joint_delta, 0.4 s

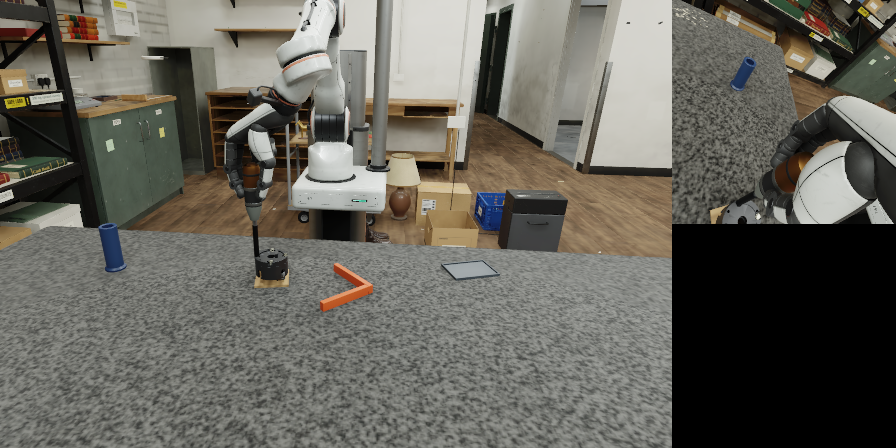R joints -3 26 84 -66 111 92, 605 -96 218, 1 1 -100, -50 -87 -1, 28, tips 23 44 175, 33 93 178, 9 94 178, -14 61 79, -31 59 72. Torso joints 456. Base. Camera 1462 178 487, -93 -10 -36, -11 99 1

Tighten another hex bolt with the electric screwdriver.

R489489488485535479485t502523493i498490498m500487495r500500500l501500500
